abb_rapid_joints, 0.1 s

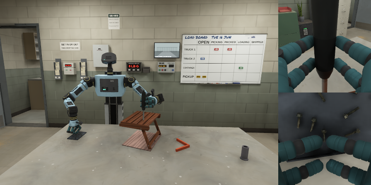R joints 46 36 -58 81 55 -86 54, 511 -218 7, 0 0 -100, 95 -31 0, 4, tips 19 -10 109, 19 10 109, -19 10 109, -19 -10 109. L joints 42 40 -4 62 108 -51 22, 701 391 340, 84 -54 -1, -54 -84 0, 22, tips 19 20 130, 19 -19 130, -19 -19 130, -19 20 130. Torso joints 690. Base. Camera 1825 425 625, -98 -6 -18, -6 100 0
T_ROB_R: MoveAbsJ [45.6,35.9,-58.2,80.9,55.4,-86.4,54.2], vmax, fine, tool0;
T_ROB_R: g_MoveTo 3.5;
T_ROB_R: Set_thumb [18.6,-9.9,109.2];
T_ROB_R: Set_index [18.6,9.9,108.9];
T_ROB_R: Set_middle [-18.6,9.5,109.1];
T_ROB_R: Set_ring [-18.6,-9.6,109.0];
T_ROB_L: MoveAbsJ [41.7,40.4,-3.5,61.9,108.1,-51.1,22.3], vmax, fine, tool0;
T_ROB_L: g_MoveTo 22.3;
T_ROB_L: Set_thumb [18.6,19.5,129.9];
T_ROB_L: Set_index [18.6,-19.0,130.1];
T_ROB_L: Set_middle [-18.6,-18.8,130.2];
T_ROB_L: Set_ring [-18.6,19.7,130.1];
Set_torso [690.0];
Set_base [0.0,0.0,0.0];

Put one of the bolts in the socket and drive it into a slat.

T_ROB_R: MoveAbsJ [45.6,36.0,-58.2,81.0,55.5,-86.4,54.2], vmax, fine, tool0;
T_ROB_R: g_MoveTo 2.9;
T_ROB_R: Set_thumb [18.6,-9.8,109.2];
T_ROB_R: Set_index [18.6,9.5,108.5];
T_ROB_R: Set_middle [-18.6,9.2,108.8];
T_ROB_R: Set_ring [-18.6,-9.8,109.2];
T_ROB_L: MoveAbsJ [40.8,40.0,-2.9,61.6,108.4,-50.9,21.0], vmax, fine, tool0;
T_ROB_L: g_MoveTo 7.5;
T_ROB_L: Set_thumb [18.6,-2.2,120.5];
T_ROB_L: Set_index [19.6,17.0,109.1];
T_ROB_L: Set_middle [-17.6,18.2,107.2];
T_ROB_L: Set_ring [-17.6,-17.1,108.2];
Set_base [0.1,-0.2,0.0];
